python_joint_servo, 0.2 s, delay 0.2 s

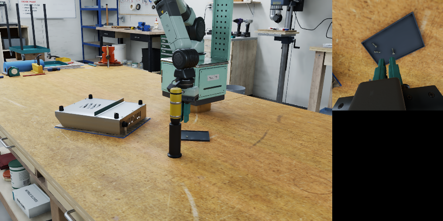R joints -20 53 31 115 -59 29 -112, 304 274 836, 0 0 -100, -46 89 0, 10. Camera 1094 1133 1217, -61 -74 -29, -78 63 1
arm.servo_j([-0.355, 0.933, 0.544, 2.000, -1.027, 0.512, -1.953])
arm.gripper.move(0.010)

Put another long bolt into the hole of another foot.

arm.servo_j([-0.439, 1.020, 0.476, 1.962, -1.111, 0.454, -1.900])
